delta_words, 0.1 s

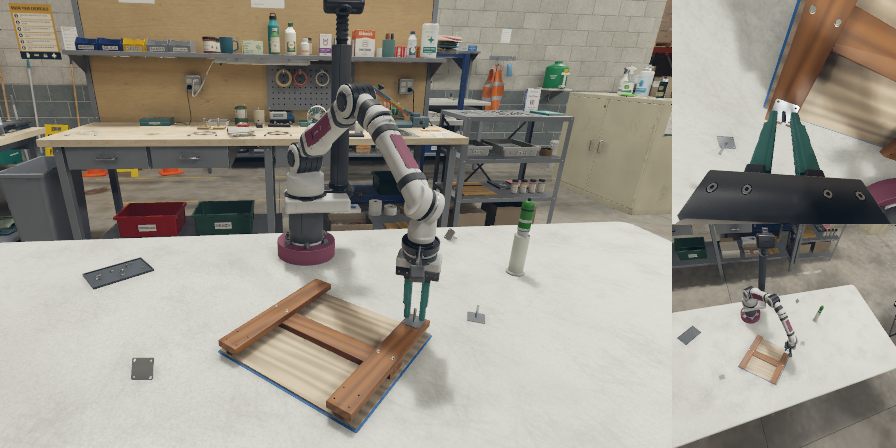R 169 461 698, 5 99 12, -94 0 33, 19. Camera 1278, 1 36 93, 100 -2 0

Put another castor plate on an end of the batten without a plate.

R up 11 near 1
